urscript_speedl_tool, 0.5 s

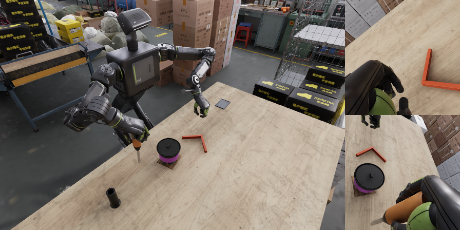R -152 573 536, -2 100 0, 96 2 28, 28, tips 14 23 124, 23 67 125, 6 67 125, -10 43 56, -21 41 51. L 163 764 905, -7 99 -7, -69 0 73, 2, tips 18 -34 106, 18 -59 108, 7 -44 74, -10 -40 66, -21 -39 59. Base. Camera 884, -1 64 77, 100 1 0

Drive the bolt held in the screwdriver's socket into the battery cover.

speedl(in_tool([0.108, 0.200, -0.004, -0.02, -0.02, -0.36]), a=5) # right
rq_move(219) # right
set_thumb([0.000, 0.000, 0.000]) # right
set_index([0.000, 0.000, 0.000]) # right
set_middle([0.000, 0.000, 0.000]) # right
set_ring([0.000, 0.000, 0.000]) # right
set_little([0.000, 0.000, 0.000]) # right
speedl(in_tool([-0.154, 0.025, 0.031, 0.07, 0.04, -0.72]), a=5) # left
rq_move(249) # left
set_thumb([0.000, 0.000, 0.000]) # left
set_index([0.000, 0.000, 0.000]) # left
set_middle([0.000, 0.000, 0.000]) # left
set_ring([0.000, 0.000, 0.000]) # left
set_little([0.000, 0.000, 0.000]) # left
set_base([0.000, 0.000, 0.000])
